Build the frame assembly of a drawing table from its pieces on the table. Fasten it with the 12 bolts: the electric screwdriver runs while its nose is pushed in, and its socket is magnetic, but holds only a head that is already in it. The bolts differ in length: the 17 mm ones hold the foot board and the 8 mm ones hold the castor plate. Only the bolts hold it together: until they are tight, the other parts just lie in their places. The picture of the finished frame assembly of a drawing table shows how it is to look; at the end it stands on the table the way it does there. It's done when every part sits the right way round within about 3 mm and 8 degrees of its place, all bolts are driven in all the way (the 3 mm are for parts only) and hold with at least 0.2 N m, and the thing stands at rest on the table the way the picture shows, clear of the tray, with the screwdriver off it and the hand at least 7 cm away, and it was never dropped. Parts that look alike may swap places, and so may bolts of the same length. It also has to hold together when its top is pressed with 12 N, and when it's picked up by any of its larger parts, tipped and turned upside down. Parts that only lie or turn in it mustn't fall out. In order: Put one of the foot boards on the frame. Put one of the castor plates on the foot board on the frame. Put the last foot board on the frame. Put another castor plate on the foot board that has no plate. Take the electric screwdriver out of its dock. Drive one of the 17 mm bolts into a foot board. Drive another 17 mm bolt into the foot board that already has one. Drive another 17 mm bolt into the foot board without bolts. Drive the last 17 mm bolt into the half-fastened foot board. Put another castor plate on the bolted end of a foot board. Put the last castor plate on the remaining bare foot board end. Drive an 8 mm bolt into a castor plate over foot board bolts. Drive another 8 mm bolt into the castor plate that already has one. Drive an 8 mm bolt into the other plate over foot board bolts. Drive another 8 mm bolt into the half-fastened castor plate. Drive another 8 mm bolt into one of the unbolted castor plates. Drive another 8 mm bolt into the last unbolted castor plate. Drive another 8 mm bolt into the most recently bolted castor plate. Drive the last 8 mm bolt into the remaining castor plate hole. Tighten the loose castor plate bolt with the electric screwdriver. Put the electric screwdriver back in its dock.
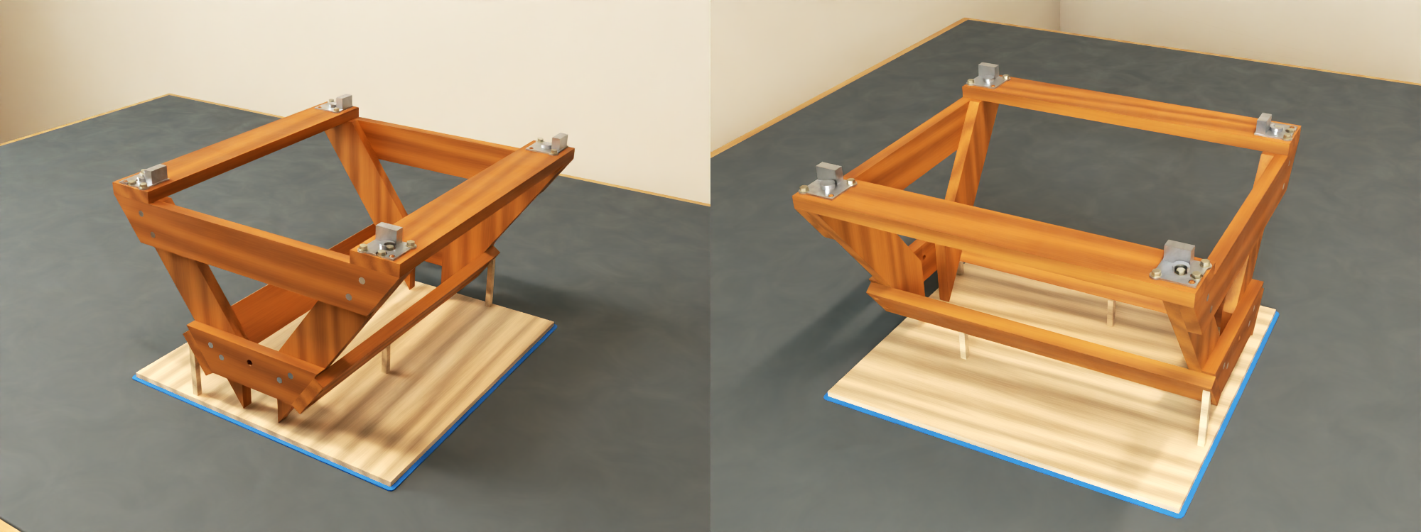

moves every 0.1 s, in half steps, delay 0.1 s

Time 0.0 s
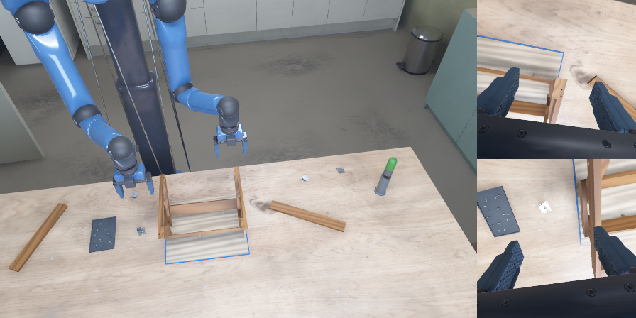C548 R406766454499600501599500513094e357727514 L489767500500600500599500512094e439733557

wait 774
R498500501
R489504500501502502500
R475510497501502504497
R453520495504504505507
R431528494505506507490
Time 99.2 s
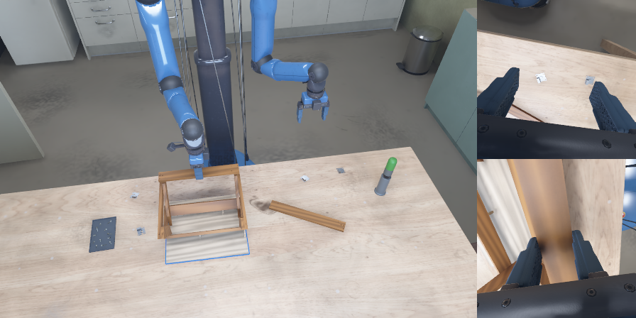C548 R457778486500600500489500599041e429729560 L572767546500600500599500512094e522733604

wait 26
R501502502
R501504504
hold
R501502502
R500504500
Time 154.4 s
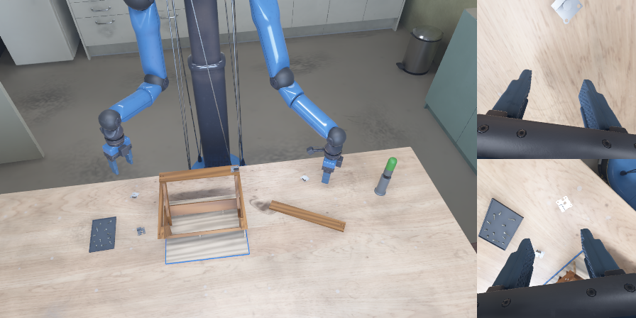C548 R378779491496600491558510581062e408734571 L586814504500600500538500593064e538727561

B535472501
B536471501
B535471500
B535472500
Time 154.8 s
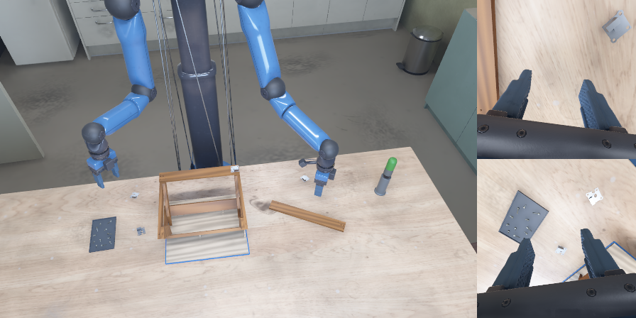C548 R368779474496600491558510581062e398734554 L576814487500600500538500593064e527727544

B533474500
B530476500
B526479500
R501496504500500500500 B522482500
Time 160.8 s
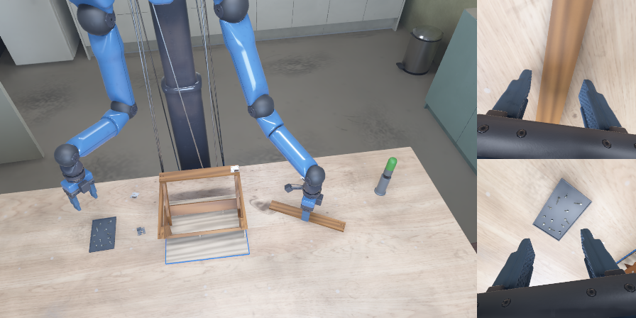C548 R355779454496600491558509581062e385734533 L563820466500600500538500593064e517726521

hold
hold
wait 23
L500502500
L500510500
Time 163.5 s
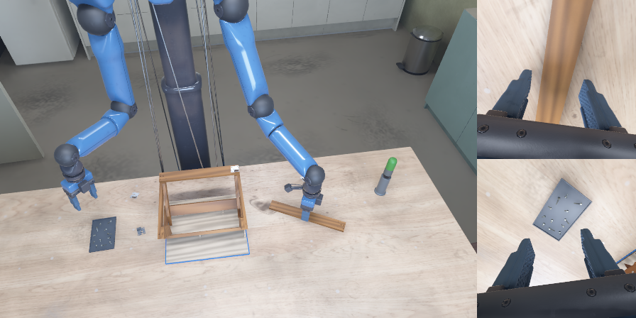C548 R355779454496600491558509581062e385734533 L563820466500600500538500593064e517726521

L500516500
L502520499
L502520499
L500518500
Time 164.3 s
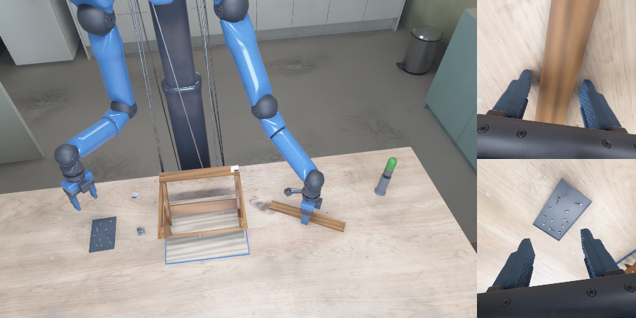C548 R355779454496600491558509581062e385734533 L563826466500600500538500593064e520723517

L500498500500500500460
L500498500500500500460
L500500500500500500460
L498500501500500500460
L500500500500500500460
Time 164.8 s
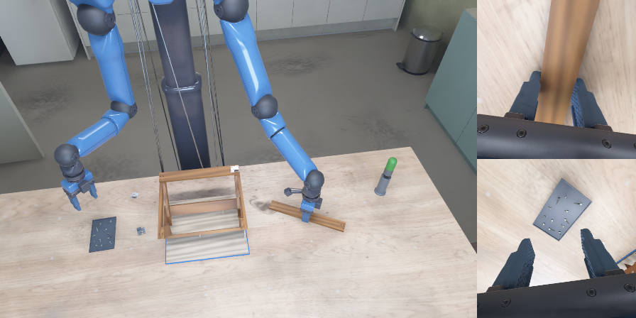C548 R355779454496600491558509581062e385734533 L563826466500600500538500593041e520723517

L500500500500500500490
L500500500500500500490
L500500500500500500490
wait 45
L500496500
L500488500
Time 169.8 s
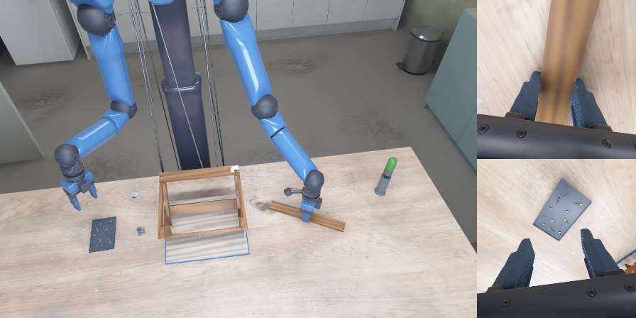C548 R355779454496600491558509581062e385734533 L563826466500600500538500593041e520723517

L499474498500502500500
L493454492501510502500
L482436481503522503500
L468426470505538502500
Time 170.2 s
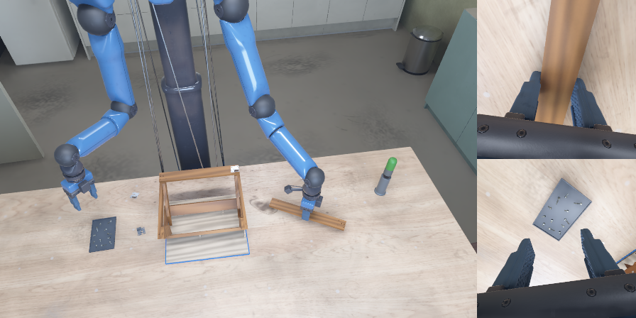C548 R355779454496600491558509581062e385734533 L562819465499600500543500590041e516726521

L456424462508550503500
L451424453507554506500
L449424449507556506500
L447426450506558504500
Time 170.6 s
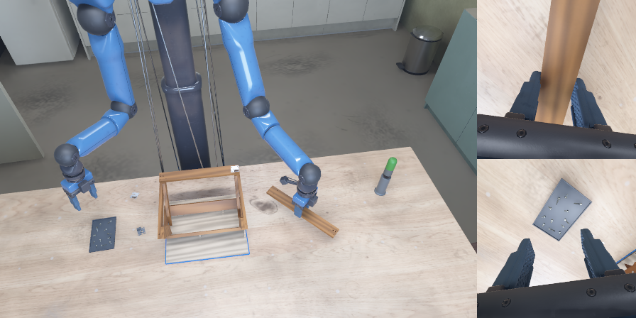C548 R355779454496600491558509581062e385734533 L552802456497600505573498568041e512726518

L444428453503558503500
L439430456502558506500
L434434455502560506500
L428438456501560504500
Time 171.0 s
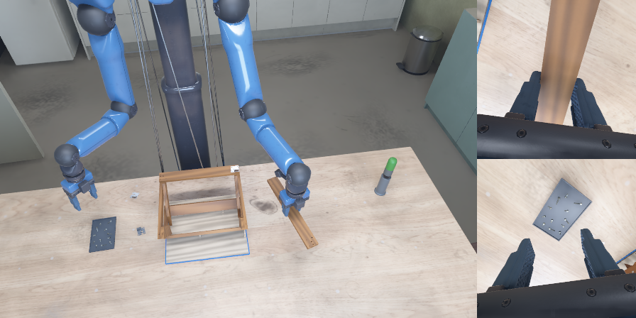C548 R355779454496600491558509581062e385734533 L539786446498600509596499529041e508724513

L425444459500560504500
L421448461500560504500
L420450461500562504500
L416456463498564505500
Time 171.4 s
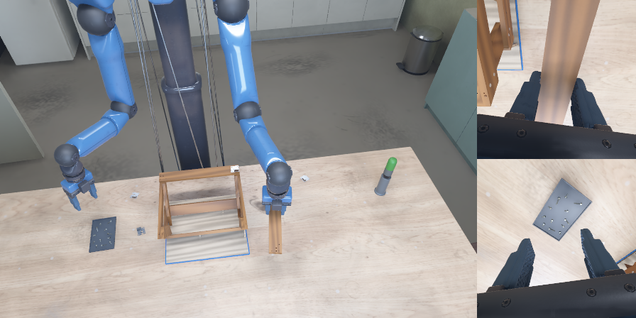C548 R355779454496600491558509581062e385734533 L520773436500600510597502477041e503723507

L411464467498562505500
L407472468497562503500
L404478472495564504500
L401486475495562504500
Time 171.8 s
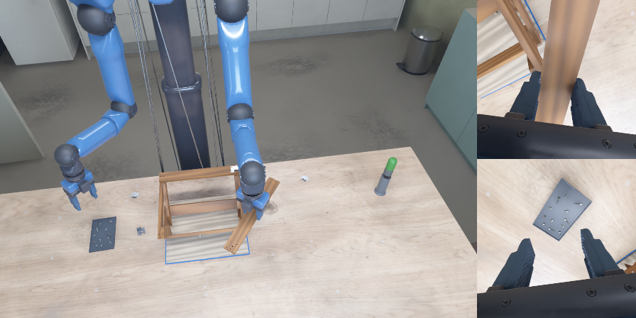C548 R355779454496600491558509581062e385734533 L502767429502600508579504438041e495721503

L400494478495562504500
L401504484495560504500
L400512488495558504500
L407522494495554504500
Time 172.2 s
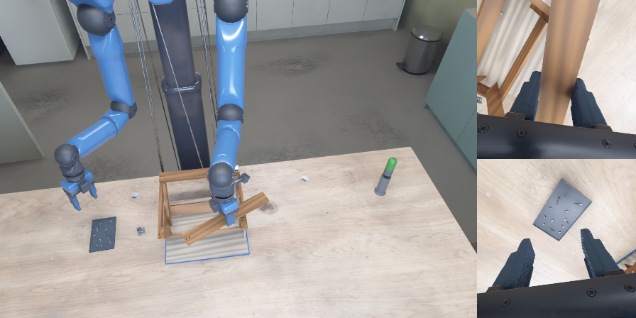C548 R355779454496600491558509581062e385734533 L477767425501600503536502407041e487720502

L419530498495546504500
L446538500496530501500
L470540501498516501500
L489534500
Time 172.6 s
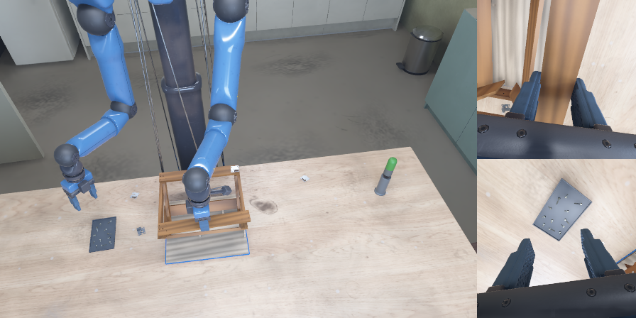C548 R355779454496600491558509581062e385734533 L464775425501600501511501401041e482720502

L500526500
hold
L501502502
hold
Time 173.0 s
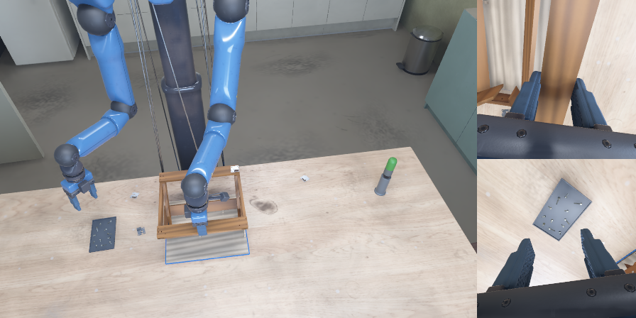C548 R355779454496600491558509581062e385734533 L464779425500600501511501401041e482720503

hold
hold
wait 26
L498500501
L498504501
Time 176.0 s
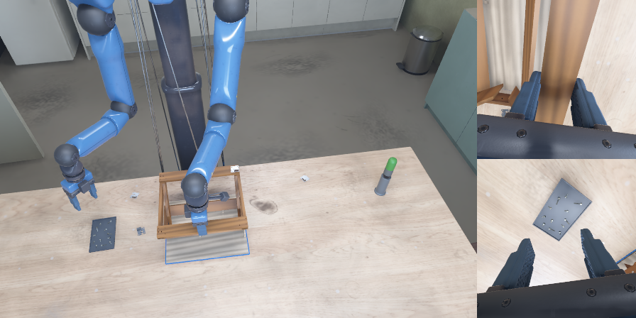C548 R355779454496600491558509581062e385734533 L464779425500600501511501401041e482720503

hold
L500502500
L500504500
hold
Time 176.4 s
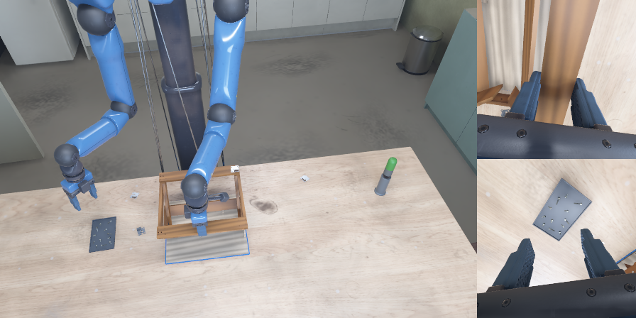C548 R355779454496600491558509581062e385734533 L464780425500600501511501401041e482720503

L501502502
L501504502
hold
hold
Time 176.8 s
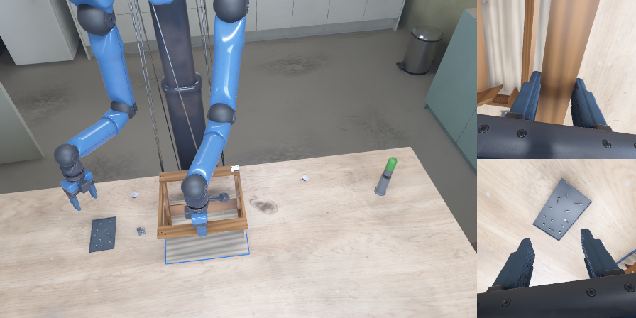C548 R355779454496600491558509581062e385734533 L464780425500600500511500401041e482720503

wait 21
L498502501500500500521
hold
hold
hold
hold
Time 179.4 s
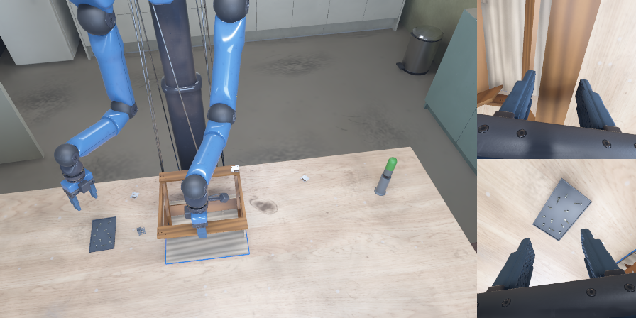C548 R355779454496600491558509581062e385734533 L464781425500600501511501401062e482720503

hold
L502494499
L500486500
L501476502
L499462503
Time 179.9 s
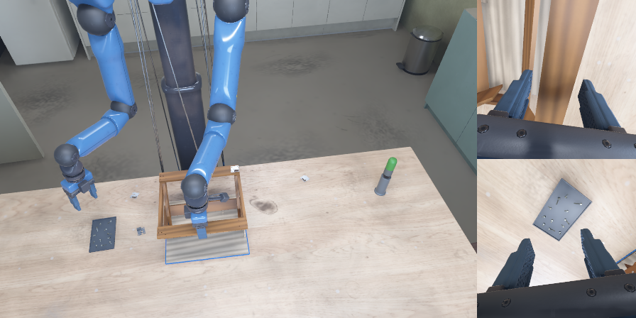C548 R355779454496600491558509581062e385734533 L464779425500600500511500401062e482720503

L500456500
L500464500
L500478500
L500490500
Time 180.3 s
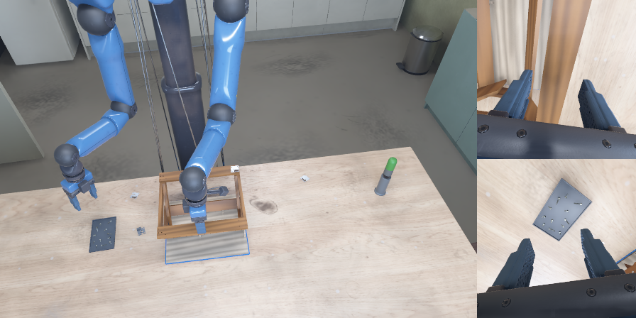C548 R355779454496600491558509581062e385734533 L464770425500600500511500401062e482720503

hold
hold
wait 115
L501500502500500500503
L509498505500498500500
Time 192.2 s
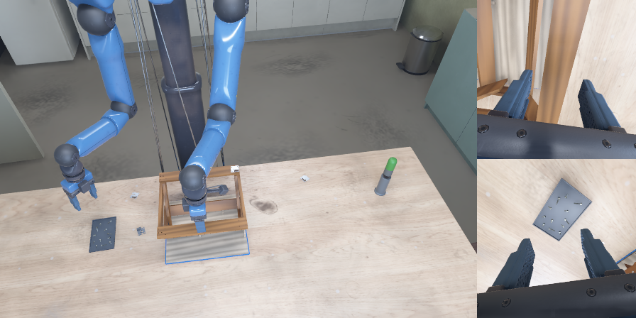C548 R355779454496600491558509581062e385734533 L464770425500600501511500401062e482720503

L519496510501494502496
L541492520499486503500
L564488530499478503489
L579488541500472504500
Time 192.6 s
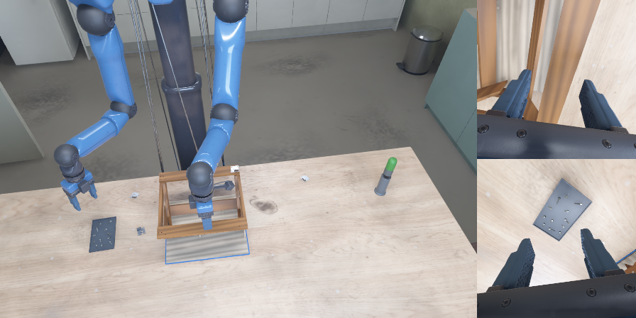C548 R355779454496600491558509581062e385734533 L473768429499600500521500402065e486723507

L587490551501468504485
L590494557501466504500
L589498559501464502496
L586504562503464501500
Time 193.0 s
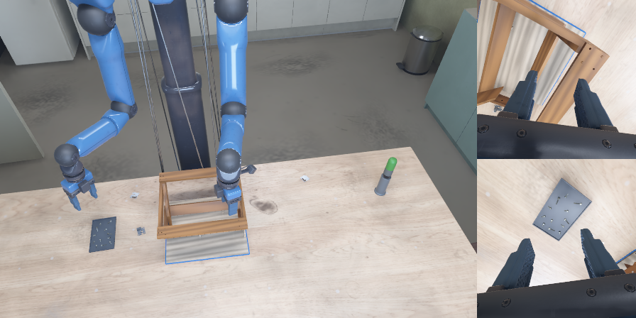C548 R355779454496600491558509581062e385734533 L495767443495600499549502413046e494728519

L583510566503462501495
L581516567503460501500
L581522567504460500496
L579528567504458500500
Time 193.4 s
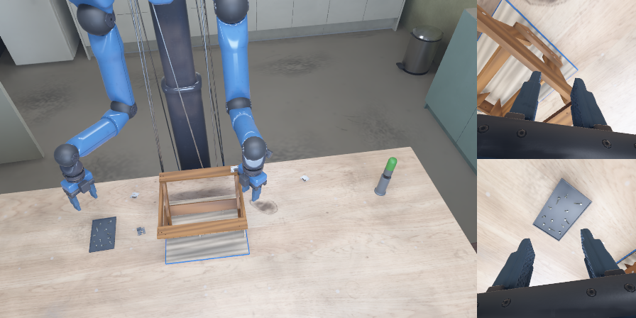C548 R355779454496600491558509581062e385734533 L511770456494600500570504429037e497732531

L575532567504458500496
L571538568506456498500
L571542568506456498496
L569546569504456499500
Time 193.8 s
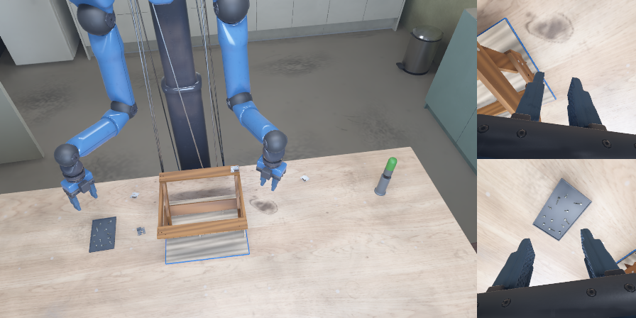C548 R355779454496600491558509581062e385734533 L529780472494600501591506460029e497733541

L567550570504454499496
L564552569506454498500
L562552568506454498497
L561554570504452499500
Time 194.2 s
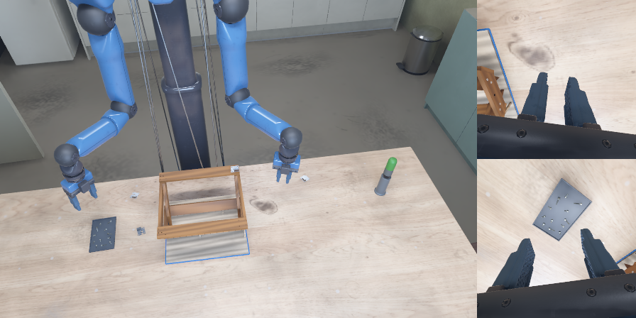C548 R355779454496600491558509581062e385734533 L541790486494600502599507490022e495734547

L560556573503452497500
L558554574502452495500
L560554573502452495500
L561554570501452493500
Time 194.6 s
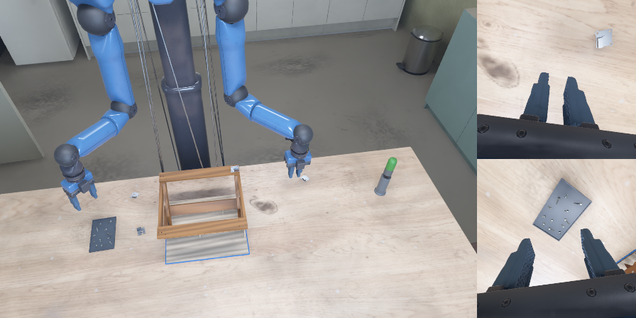C548 R355779454496600491558509581062e385734533 L555802502495600501596505527022e494734549

L562554568501454493500
L551556551500464494500
L534558531500476494500
L519548514
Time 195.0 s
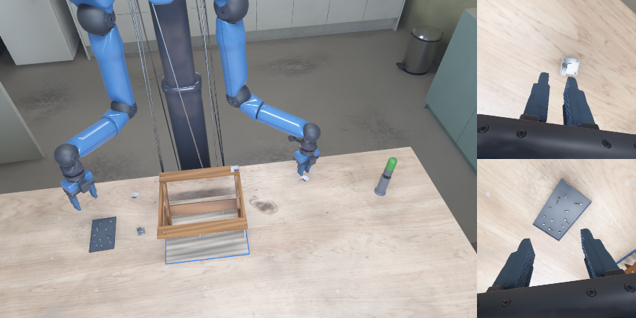C548 R355779454496600491558509581062e385734533 L566816514499600500584501554022e497733547

L506534504501498497500
L502518499
hold
hold
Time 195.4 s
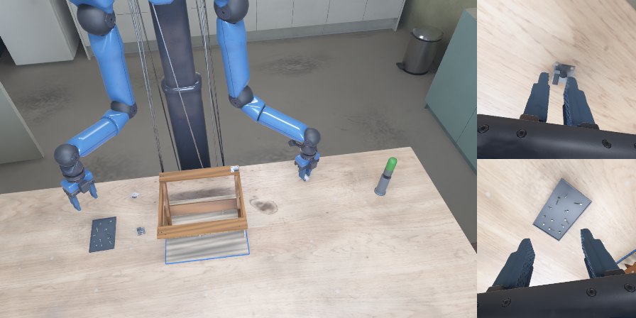C548 R355779454496600491558509581062e385734533 L566819514499600500584500554022e499733547

hold
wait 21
L500504500
L500512500
L500518500
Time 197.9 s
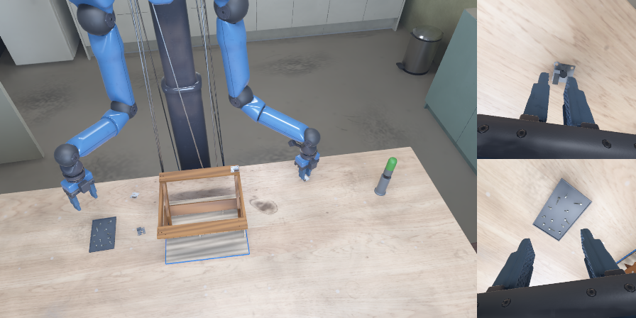C548 R355779454496600491558509581062e385734533 L566820514500600500584500554022e499733547

L500520500498498501500
L500520500
L500516500
L499508498
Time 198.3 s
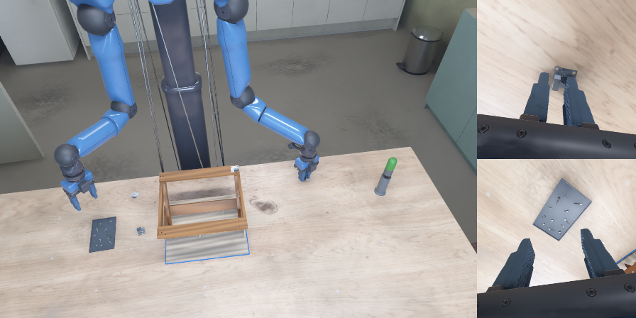C548 R355779454496600491558509581062e385734533 L566825513499600499584501554022e501733546

hold
hold
L500498500500500500478
hold
L501500502
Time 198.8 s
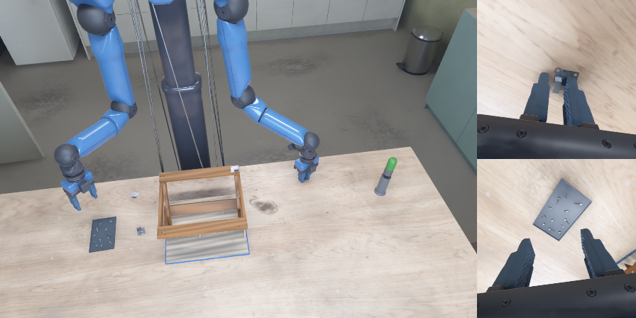C548 R355779454496600491558509581062e385734533 L566825513499600499584501554016e501733546

hold
hold
hold
hold
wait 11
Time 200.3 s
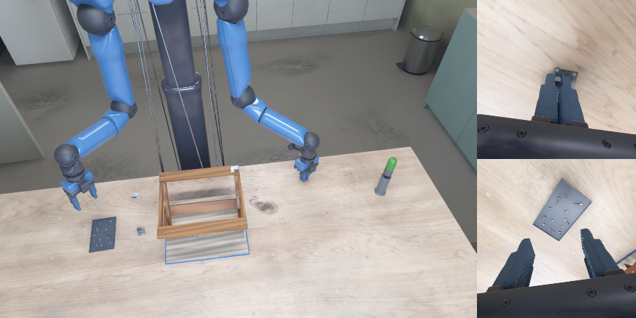C548 R355779454496600491558509581062e385734533 L566825513499600499584501554007e501733546

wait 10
L500496500
L500486500
L495472493
L485456478501496502500
L471448460502492506500
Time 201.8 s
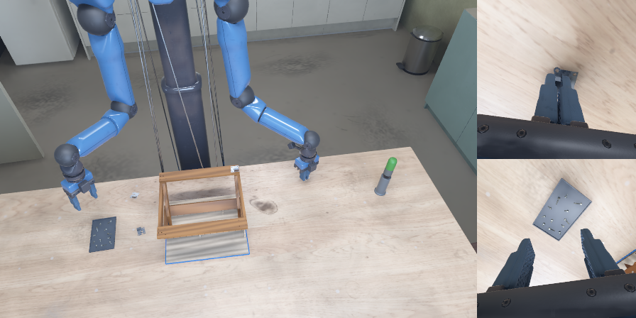C548 R355779454496600491558509581062e385734533 L565821512499600499584501555007e498733547

L459448441503486507500
L452448429505482507500
L450448425505480507500
L452448424504478505500
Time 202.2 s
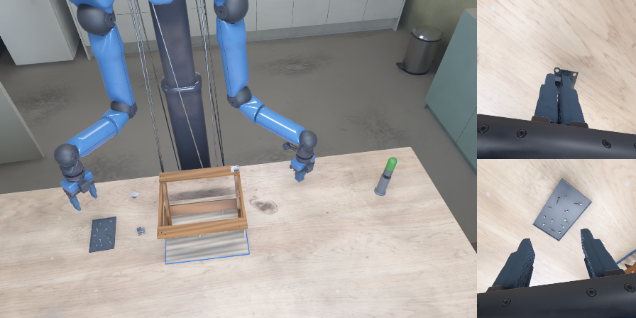C548 R355779454496600491558509581062e385734533 L554807497495600503576502565007e497733546

L454448424504476505500
L452446424506474504500
L452446424505474502500
L453446426504472500500
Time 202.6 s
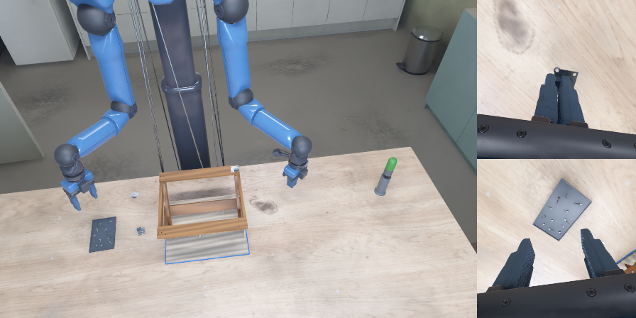C548 R355779454496600491558509581062e385734533 L544796481492600506562500579007e500733541

L453446426506470498500
L452446424505470496500
L452448424503472497500
L450450425501470497500
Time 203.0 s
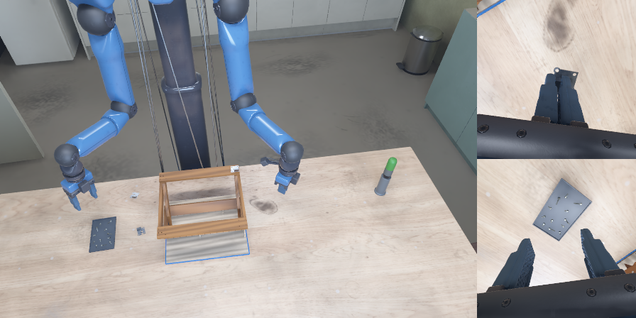C548 R355779454496600491558509581062e385734533 L533784464494599508543496590007e502731531

L449450428500468496500
L447452427500470494500
L442458426498470494500
L440462425496468495500
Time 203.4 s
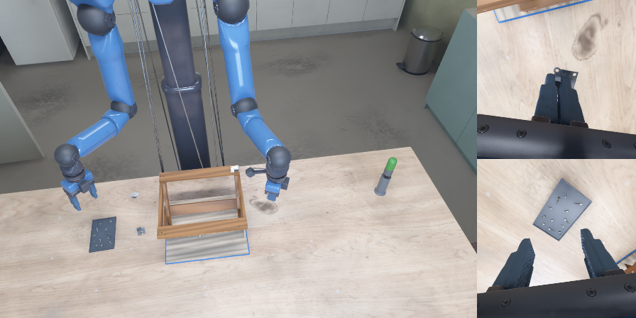C548 R355779454496600491558509581062e385734533 L522775450496600507523494597007e501728520

L438466426496468495500
L434474427494470496500
L431484431492472497500
L438498443492476497500
